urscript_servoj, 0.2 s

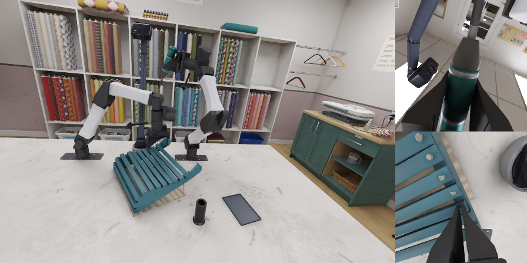R joints 82 29 71 80 90 -22, 129 53 109, 1 1 -100, -97 -23 -1, 5. L joints 164 -48 90 31 150 -8, 4 126 506, -21 -97 15, 96 -23 -13, 37. Camera 990 135 556, -91 18 -37, 15 98 11
servoj([1.4237, 0.4992, 1.2433, 1.3895, 1.5755, -0.3766]) # right
rq_move(237) # right
servoj([2.8588, -0.8411, 1.5780, 0.5328, 2.6246, -0.1340]) # left
rq_move(129) # left

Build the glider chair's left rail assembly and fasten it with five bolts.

servoj([1.4527, 0.4596, 1.3016, 1.3626, 1.5776, -0.6365]) # right
rq_move(255) # right
rq_move(165) # left
